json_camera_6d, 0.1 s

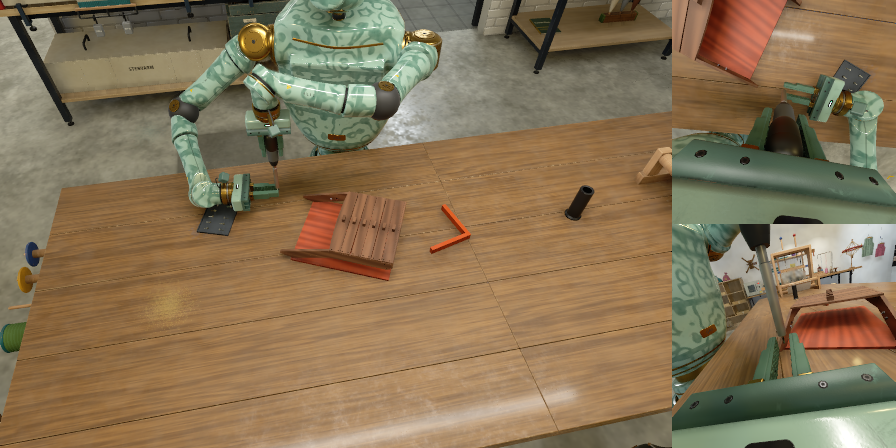R -181 -99 1378, 100 -6 3, 7 76 -65, 16. L -172 -197 1261, 0 64 77, -100 5 -5, 34. Base. Camera 1068, 0 -64 -77
{"right": {"position": [-0.181, -0.099, 1.378], "rotation": [-0.016, -0.649, -0.761, 0.066, 0.759, -0.648], "gripper": 0.016}, "left": {"position": [-0.172, -0.197, 1.261], "rotation": [0.072, 0.766, -0.639, -0.997, 0.054, -0.047], "gripper": 0.034}, "base": [0.000, 0.000, 0.000]}

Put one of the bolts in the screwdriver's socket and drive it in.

{"right": {"position": [-0.181, -0.100, 1.378], "rotation": [-0.016, -0.649, -0.761, 0.066, 0.758, -0.648], "gripper": 0.015}, "left": {"position": [-0.169, -0.199, 1.257], "rotation": [0.072, 0.764, -0.641, -0.997, 0.053, -0.049], "gripper": 0.000}, "base": [0.000, 0.000, -0.001]}
